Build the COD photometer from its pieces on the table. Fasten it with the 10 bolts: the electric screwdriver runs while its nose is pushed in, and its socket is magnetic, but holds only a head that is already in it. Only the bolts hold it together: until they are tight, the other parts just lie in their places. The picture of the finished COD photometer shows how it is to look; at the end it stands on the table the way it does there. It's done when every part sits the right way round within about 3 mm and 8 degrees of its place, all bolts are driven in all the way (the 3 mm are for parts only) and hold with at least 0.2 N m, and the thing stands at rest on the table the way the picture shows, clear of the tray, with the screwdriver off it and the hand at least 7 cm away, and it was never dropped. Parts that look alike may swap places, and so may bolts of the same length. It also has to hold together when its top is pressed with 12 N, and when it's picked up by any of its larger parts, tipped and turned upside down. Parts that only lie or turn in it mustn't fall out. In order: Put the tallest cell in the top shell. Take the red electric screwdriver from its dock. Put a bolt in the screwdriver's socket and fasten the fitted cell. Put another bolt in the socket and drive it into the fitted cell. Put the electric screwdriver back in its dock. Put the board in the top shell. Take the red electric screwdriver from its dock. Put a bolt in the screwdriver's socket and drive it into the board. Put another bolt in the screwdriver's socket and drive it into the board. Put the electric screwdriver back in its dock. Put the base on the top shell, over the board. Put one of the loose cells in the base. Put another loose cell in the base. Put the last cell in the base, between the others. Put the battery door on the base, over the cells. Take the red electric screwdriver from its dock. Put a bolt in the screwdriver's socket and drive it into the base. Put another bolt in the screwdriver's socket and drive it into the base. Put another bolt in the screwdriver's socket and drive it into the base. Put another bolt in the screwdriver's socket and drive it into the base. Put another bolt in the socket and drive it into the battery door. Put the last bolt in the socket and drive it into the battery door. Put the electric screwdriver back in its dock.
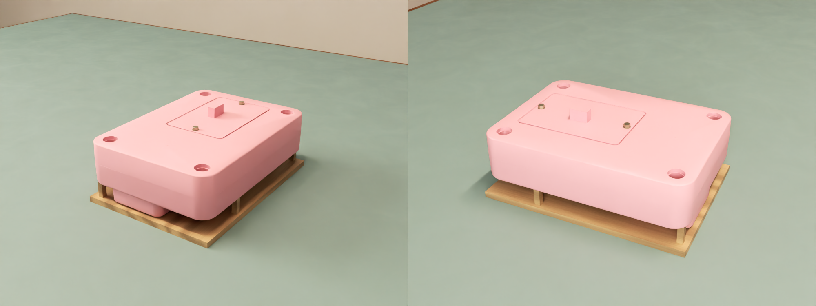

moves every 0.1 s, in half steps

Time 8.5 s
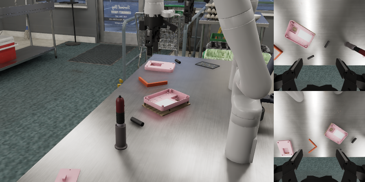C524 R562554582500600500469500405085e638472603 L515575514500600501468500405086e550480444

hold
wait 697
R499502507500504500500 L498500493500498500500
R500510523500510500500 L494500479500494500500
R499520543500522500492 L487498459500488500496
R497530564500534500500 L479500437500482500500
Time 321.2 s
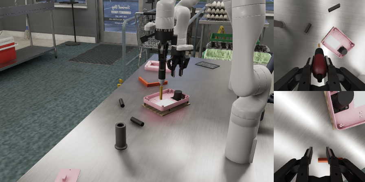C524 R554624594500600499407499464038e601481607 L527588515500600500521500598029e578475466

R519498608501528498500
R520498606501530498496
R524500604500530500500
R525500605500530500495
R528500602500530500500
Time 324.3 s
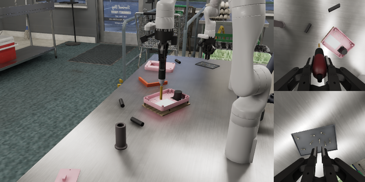C524 R627635715500600499446501584011e630495665 L527588515500600500521500598029e578475466

hold
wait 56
R500506500e495504503
R500520500
R500534500500498500500
R501538498
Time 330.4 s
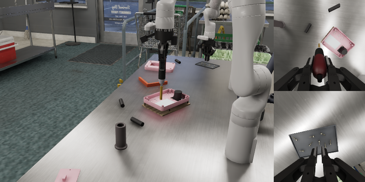C524 R627639715500600499445501584011e629497667 L527588515500600500521500598029e578475466

R500532500502498501500
R500522500
R500514500
R500510500
R500508500
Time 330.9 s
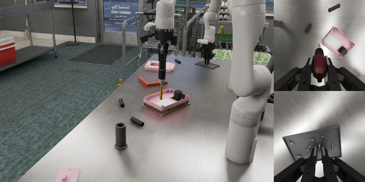C524 R627645715500600500445500583011e629499670 L527588515500600500521500598029e578475466

R500504500
R500502500500500500495
R500502500500500500495
R500502500500500500495
R500502500500500500495
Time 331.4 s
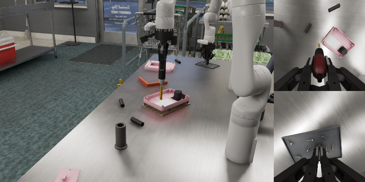C524 R627645715500600500445500583002e629500670 L527588515500600500521500598029e578475466

hold
hold
hold
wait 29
R500500500 L500498503
R498486499 L504498514504500498500
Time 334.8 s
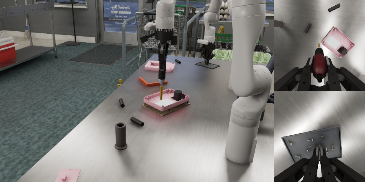C524 R627645715500600500445500583002e629500670 L527588516500600500520500598029e578475466

R495470496498498499500 L510496532508500496500
R480464486496496502500 L518494551511500496500
R461472469490494502500 L526490567517500495500e504502514
R439484448486490504500 L531490582519500495500
R425490440484486507500e474496487 L535488590521500494500
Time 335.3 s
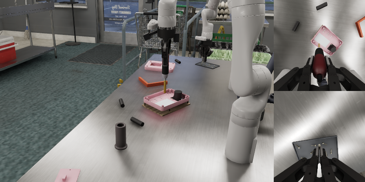C524 R621639710498600495442503581002e627496665 L531587527503600509520490597029e578475468

R422496432481486508500 L537486594522500492500
R419494429481486508500 L535486593523500493500
R420492427481486511500 L534486594523500493500
R421492426481486511500 L537486594523500493500
R425494424481486511500 L535486593523500493500
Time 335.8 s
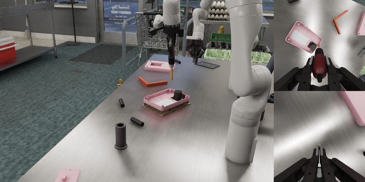C524 R598637690492597478430511571002e622495664 L542584554510595530519469593029e577477473

R426494420480486512500 L532488588523500493500
R430494418480488512500 L526494575519500495500
R434492416482486513500 L520502558514500496500
R437492416482486513500 L513518538510500498500
R441492414482488513500 L508532525
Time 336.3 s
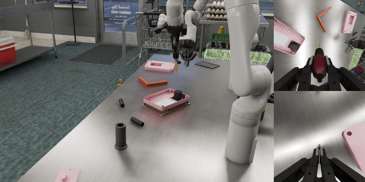C524 R580635668486591461420514559002e619497664 L548584572514589543517455588029e575479478

R443492408482488513500 L505532517
R449492404483488515500e488508506 L501522511
R453490405482488516500 L501512506
R459490405482488516500
R463492403482488516500
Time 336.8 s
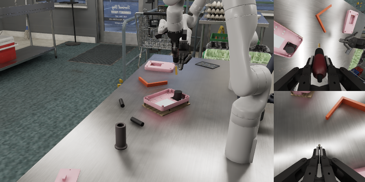C524 R568633646482582446413512549002e616499666 L549590575514589544517454587029e573480481

R464492401483490517500
R465492400483490517500
R468492400485490516500e486524520
R472494398485490516500
R475492400485492516500
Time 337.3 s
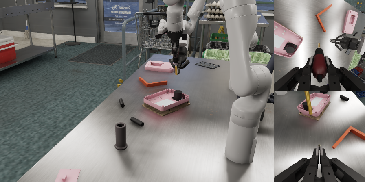C524 R558631617477569432407505537002e613505671 L549590575514589544517454587029e573480481

R479492411485494516500
R482494424489494514500
R488496444491496511500
R492496462494498508500e491520514
R496498486
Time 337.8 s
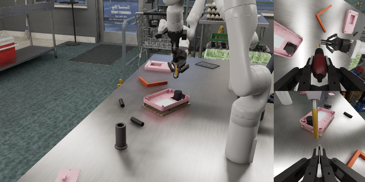C524 R553629599474560424405499532002e610513678 L549590575514589544517454587029e573480481

R499500494
hold
hold
hold
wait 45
R503498497501498506500
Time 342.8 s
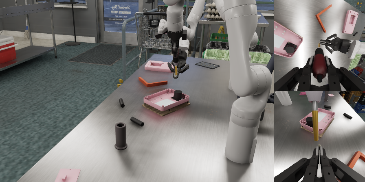C524 R553629598473559424405498532002e610514678 L549590575514589544517454587029e573480481

R509494492501492514500
R510492490503490518500
R503492493505490519500
R498490496505490519500
R497490497506490518500e521510515
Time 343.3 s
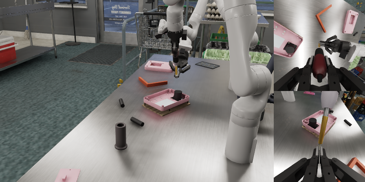C524 R554627596471558424404483524002e615516682 L549590575514589544517454587029e573480481

R497492497506494512500
R497494497502498507500e511508509
R497494500e508506506
R497496500
R496498499 L500500500496486492500e514502509
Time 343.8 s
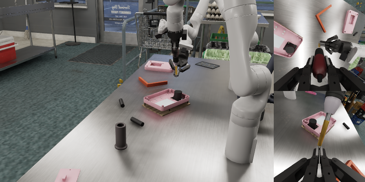C524 R554626596469557424405477521002e618517684 L549590575514589544517454587029e573480481

R497498500500500497500 L501500498494460479500e534504522
R497498500498502496500 L503500500490440471500e547506531
R497498500498502496500 L504500501487436469500e549508535
L503500503487438469500e549514542
R499500502500502497500
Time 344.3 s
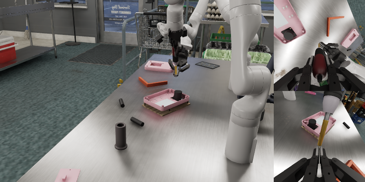C524 R553625596470558424405479522002e617516682 L548589575513589543464463586029e584482488

R500500500498502496500 L504502501502514504500e490500497
R500500500498502496500 L503502500505550522500e461494479
R498498499497504495500 L504502498509564528500e450492470
R500498500498504493500 L503502497510564529500e450494470
R500498500498504493500 L503502497510566529500e450496473
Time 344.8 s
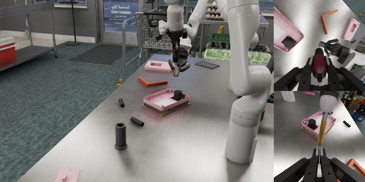C524 R554626596471558424404484524002e616515681 L549589575513589544503456590029e577480483

R501498498496506492500 L503502497510566529500e449498474
R501498498495506491500 L500502497510566529500e446502474
R501498498496506489500 L501502498510566529500e445504476
R500500500498506490500 L498500499510568529500e442506476
R502500501498506490500 L498500499510570529500e436510477
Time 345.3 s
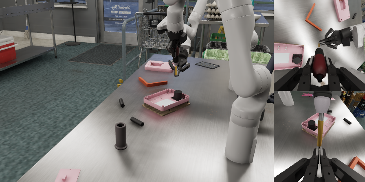C524 R554626595472558423405493529001e614514680 L549590574513589544564459564029e564480476

R502500501496504492500 L500500500508558525500e445510479
R500500500497502495500 L502498501502524510500
R501500498500502497500 L503498500499494494500
L503500500497478487500
R500498500 L502498501497478487500
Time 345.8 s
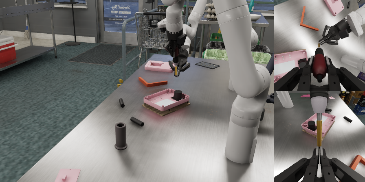C524 R554626595473558423405498532002e613513679 L548590574514589544577462552029e558481473

R500498500 L502496501496486492500
L500498500
hold
hold
R500500500498500499500
hold
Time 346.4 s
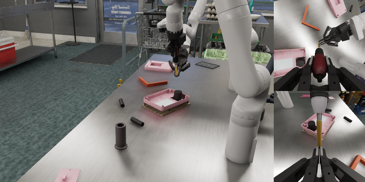C524 R554625595473558423405498532002e613513679 L549590574514589544572461557029e559481474

hold
hold
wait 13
R500500500500500500514
R500500500500500500504
hold
